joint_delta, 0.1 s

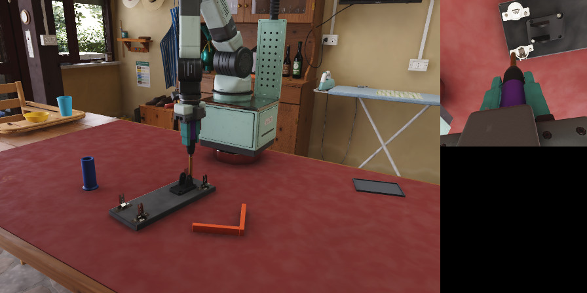R joints 10 29 15 139 -31 15 -47, 311 -11 914, -1 0 -100, 99 -16 0, 30. Camera 1125 572 1240, -82 -47 -33, -51 86 2

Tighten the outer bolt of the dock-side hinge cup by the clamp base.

R501503498502498489500471
